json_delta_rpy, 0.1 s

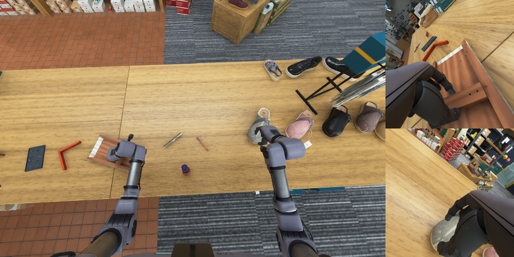R 440 -351 931, 0 1 -100, 100 0 0, 26, tips 15 18 124, 23 75 126, 5 44 74, -11 40 66, -27 38 59. L 377 426 802, -6 3 -100, -7 -100 -2, 12, tips 15 -27 124, 22 -65 125, 5 -45 63, -12 -43 55, -28 -40 51. Base. Head 0 69. Camera 216 0 1645, 36 0 -93, 0 -100 0

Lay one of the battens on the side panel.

{"left": {"position": {"x": 0.0, "y": -0.6, "z": -1.5}, "rotation": {"roll": -0.5, "pitch": -0.5, "yaw": 0.0}, "grip": 0.00}}
